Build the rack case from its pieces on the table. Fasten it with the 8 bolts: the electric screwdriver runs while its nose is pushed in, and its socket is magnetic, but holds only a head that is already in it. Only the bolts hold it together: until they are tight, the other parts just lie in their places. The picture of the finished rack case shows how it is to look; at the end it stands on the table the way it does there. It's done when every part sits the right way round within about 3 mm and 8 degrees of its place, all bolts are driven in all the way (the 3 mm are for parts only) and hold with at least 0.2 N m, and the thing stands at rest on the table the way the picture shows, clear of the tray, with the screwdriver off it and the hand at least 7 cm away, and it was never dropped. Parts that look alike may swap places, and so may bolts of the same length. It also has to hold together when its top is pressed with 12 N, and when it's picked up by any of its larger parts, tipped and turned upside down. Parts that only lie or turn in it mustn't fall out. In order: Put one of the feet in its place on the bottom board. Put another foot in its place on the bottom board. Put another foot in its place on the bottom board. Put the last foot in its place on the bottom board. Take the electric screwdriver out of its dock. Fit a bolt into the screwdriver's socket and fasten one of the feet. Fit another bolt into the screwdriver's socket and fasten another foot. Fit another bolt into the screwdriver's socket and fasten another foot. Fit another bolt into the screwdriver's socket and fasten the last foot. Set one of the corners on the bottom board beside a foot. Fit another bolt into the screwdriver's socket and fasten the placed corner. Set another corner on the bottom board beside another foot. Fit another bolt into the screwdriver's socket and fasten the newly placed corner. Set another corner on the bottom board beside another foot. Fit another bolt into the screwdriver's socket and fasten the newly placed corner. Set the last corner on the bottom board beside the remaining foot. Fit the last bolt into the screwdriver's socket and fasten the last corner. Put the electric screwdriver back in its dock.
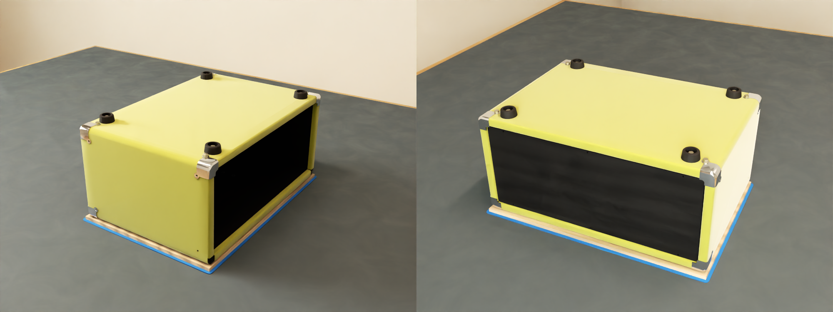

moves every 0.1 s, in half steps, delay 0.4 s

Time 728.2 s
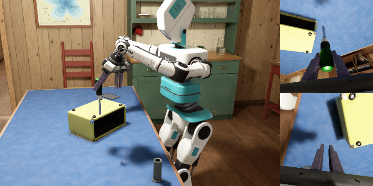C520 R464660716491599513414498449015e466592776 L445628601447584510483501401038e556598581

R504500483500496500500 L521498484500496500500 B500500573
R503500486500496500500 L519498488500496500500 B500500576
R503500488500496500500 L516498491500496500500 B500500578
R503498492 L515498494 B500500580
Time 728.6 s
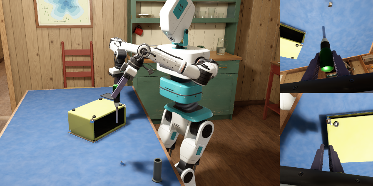C520 R465660689487599510428498431015e454592748 L473628574446584498506501400038e586599578

R504498494500498500500 L514498496500498500500e513494501 B500500581
R504500494e505494496 L510498498 B500500582
R503500497498498501500 L506496499 B500500582
L503496501 B500500581
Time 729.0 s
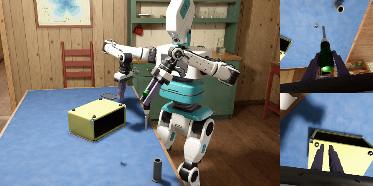C520 R473660660485599507449498414015e449592714 L512628551448584484532501405038e620599583

L499496503 B500500580
R497500503 L494498502 B500500578
R495500504500502500500 L492498501 B500500575
R492500508 L487498501500502500500 B500500571
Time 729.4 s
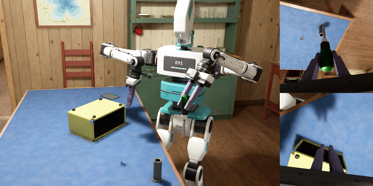C520 R489660635484599502473498404015e452591681 L555628539454584471555501417038e651599598

R491500508500504500500 L482498499 B500500567
R489500509 L480498498500504500500 B500500562
R486500508500504500500 L479498496499504498500 B500500557
R484500509500504500500 L474498496500504500500 B500500552
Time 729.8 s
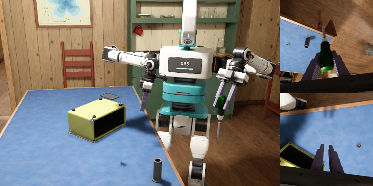C520 R508659616484599499496498400015e460591654 L594628538462584461573501432038e673599618

R484500509500504500500 L472498495500504500500 B500500546
R482500510500506500500 L471498493500506500500 B500500539
R479500511500506500500 L468498492500506500500e482492488 B500500532
R477500512500506500500 L466498491500506500500 B500500525
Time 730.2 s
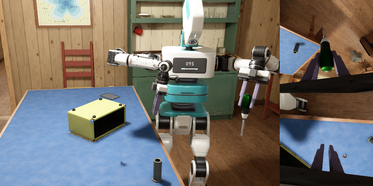C520 R523660606484599496511498401015e469592635 L620628543469584456583501444038e684598633

R476500510499506498500 L465496489499506498500 B500500518
R476500510500506500500 L464498487499506498500 B500500511
R476500510500506500500 L464498487498506501500 B502500504
R478500510500506500500 L467498490498506501500 B512500500
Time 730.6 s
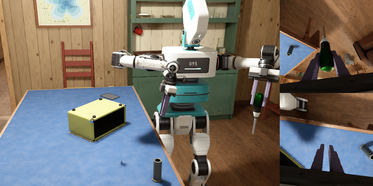C520 R531660603485599495519498402015e473592627 L632628547472584454587502450038e687597641

R483500507500506500500 L474498491500504500500 B527500499
R489502500 L484502489 B542500500
B549500500
B547500500
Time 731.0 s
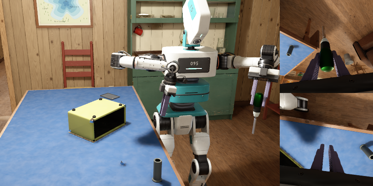C520 R529659603485599495517498401015e470593627 L629628545471584454586501449038e683597638

L502496504 B538500500
B523500500
R500498504 L500494504 B507500497
R493498509500502500500 L488494503498502501500 B499500488
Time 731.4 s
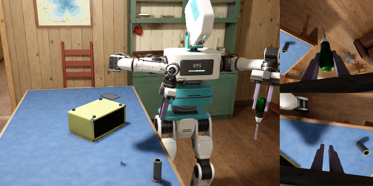C520 R529660586485599496515498401015e472593609 L628628525471584455585501447038e684597617

R480498515500506500500 L466494497498506501500 B498500472
R464500518500510500500 L443498485499510498500 B499500457
R457502521499512498500 L427500483501512497500 B500500445
R461500526499510498500 L431496491500512500500e448488481 B501500437
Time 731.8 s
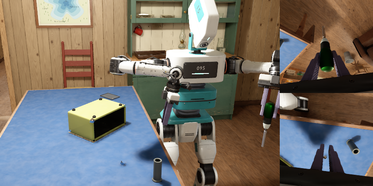C520 R530660578484599496514498401015e471593604 L628628516470584455585501447038e684597610

R472498525500508500500 L446494497498508501500 B501500433
R484500518501506502500 L469498498498504501500 B500500433
B500500438
R505500496 L511496500 B500500447
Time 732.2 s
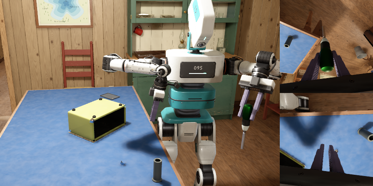C520 R509660592485599499492498400015e455595631 L592628511461584463571501429038e660596591

R514498483500496500500 L533496496500496500500 B500500460
R523498473500490500500 L555498491500490500500 B500500476
R530500463500488500500 L570500490500488500500 B500500491
R531500460501488502500 L571500489501488502500
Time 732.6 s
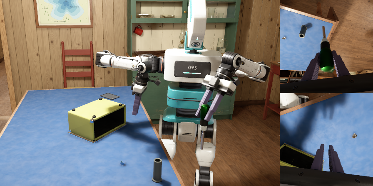C520 R490660611484599503470498405015e447596658 L552628513454584472553501415038e639595578

R526500469501490502500e518486462 L558498492501492502500
R514500483500494500500 L533498496500496500500e526496504
R504498494 L512496502
L503496501499498498500
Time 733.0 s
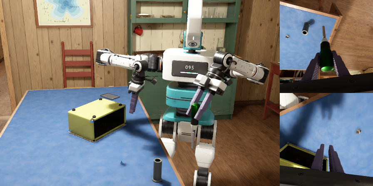C520 R491660610485599503470498405015e449594655 L554628513454584471554500416038e646597576

hold
hold
R500500500
hold
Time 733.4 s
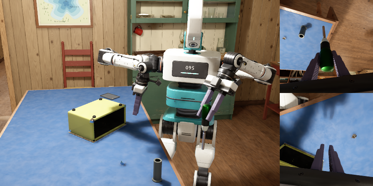C520 R494659607484599503474498403015e451593652 L561628512455584470556501417038e650596576

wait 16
R500500500500500500529
R499504494
R498512486
R495524467500502500500
R490534448
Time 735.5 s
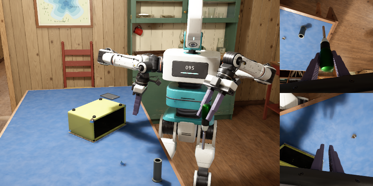C520 R494659607484599502474498403015e451593652 L561628512455584470557501418038e650596576

R488544431501504502500
R487552419499504503500
R486556412499504503500
R487556410499504503500e540520441
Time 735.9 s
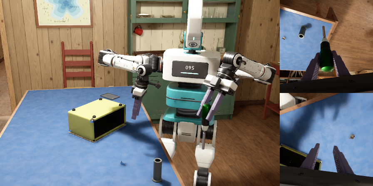C520 R493664599484599503473499404044e453595648 L561628512455584470557500418038e650596576

R487558414499504503500
R486564421497504503500
R487566434497504503500
R490564448498504501500
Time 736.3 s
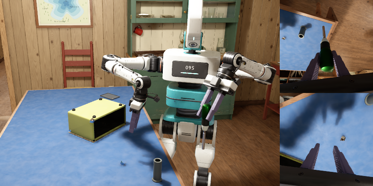C520 R490676581483598505470499405044e461600635 L561628512455584470557500418038e650596576

R493552464498502501500
R496536480
R498520490496502502500
hold
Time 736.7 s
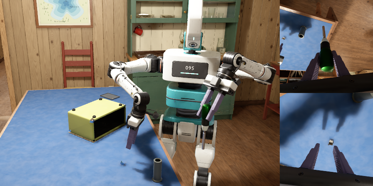C520 R488691566482598506466500406044e470608625 L561628512455584470557500418038e650597576

hold
hold
hold
R500500500
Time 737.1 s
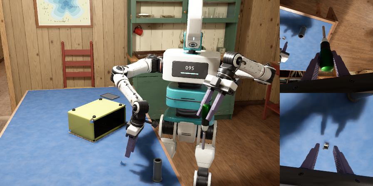C520 R487696563481598505465498406044e472611623 L561628512455584470557501418038e650597576

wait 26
R500500500500500500497
R500502500502494499500
R499504503501486497507
R495506504500476496500e487494510
R492508506499464494500
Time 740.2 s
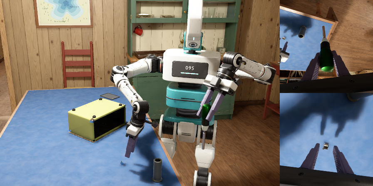C520 R487696563481598505465498406044e472611623 L561628512455584470557501418038e650597576

R490512507501450493500
R490514507501440493500
R490514507501436493500
R490514507499436494500e473500527
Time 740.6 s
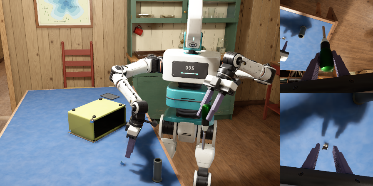C520 R486697564483599502483499401041e469611625 L561628512455584470557501418038e650597576

R490514507498436494500 Le500498500
R490512507498434496500
R490512507497434497500
R491516508497434499500
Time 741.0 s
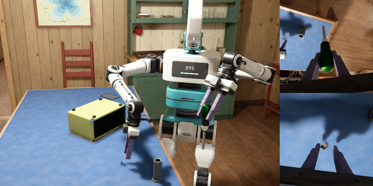C520 R483701565489599496530499405041e463612631 L561628512455584470557501418038e649597576

R490512507496440500500
R492510506496448500500
R493508505496460502500
R495508504496472502500
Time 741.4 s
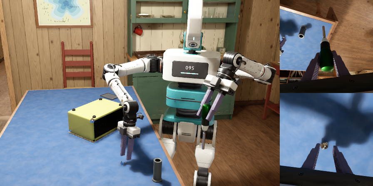C520 R481704566494599489573497431041e458612637 L561628512455584470557500418038e650597576

R497504503498484501500
R498500501
hold
hold
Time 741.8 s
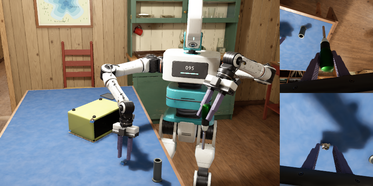C520 R479706566498599485590495458041e455614642 L561628512455584470557501418038e650597576

R500500500
hold
hold
hold
hold
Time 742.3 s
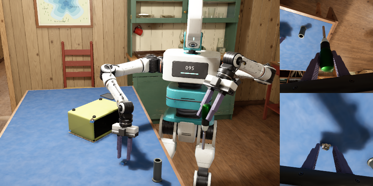C520 R479706566498599485591496460041e455614642 L561628512455584470557501418038e650596576

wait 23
R500504500
R500508500501500502500
R499514498
R497516499501500502500
R497518499
R499518498
R499514498
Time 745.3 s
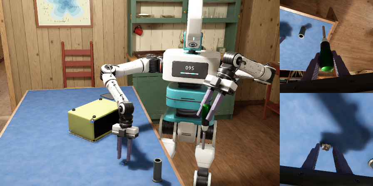C520 R479708566497599485591496460041e455615641 L561628512455584470557501418038e650596576

R499508498
hold
R500502500
R500500500500500500495
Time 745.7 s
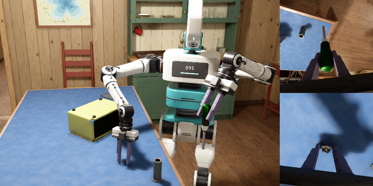C520 R479711566497599485591497460041e456616640 L561628512455584470557501418038e650596576

R500500500
hold
hold
hold
R500500500500500500495
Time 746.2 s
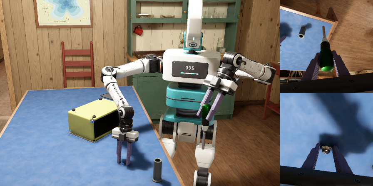C520 R479712565497599486592497460041e456617640 L561628512455584470557501418038e650596576

hold
R501500502500500500495
hold
R498500501500500500495
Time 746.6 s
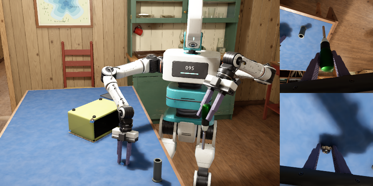C520 R479712565497599485592497460031e456617640 L561628512455584470557501418038e650596576

hold
hold
hold
hold
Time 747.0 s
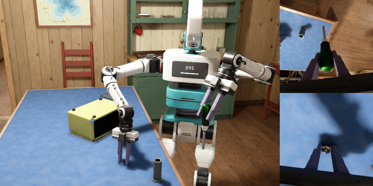C520 R479712566497599486592497460030e456617640 L561628512455584470557501418038e650596576

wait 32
R500498500
R500492500e501488497
R500484500
R502472499
R500456500
R500440500
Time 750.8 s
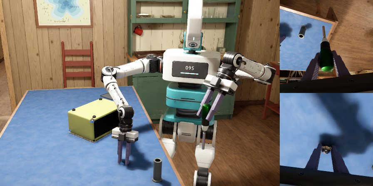C520 R478711566497599486591497460030e456616640 L561628512455584470557501418038e650596576

R500424500
R500412500
R500406500e496458511
R500402500
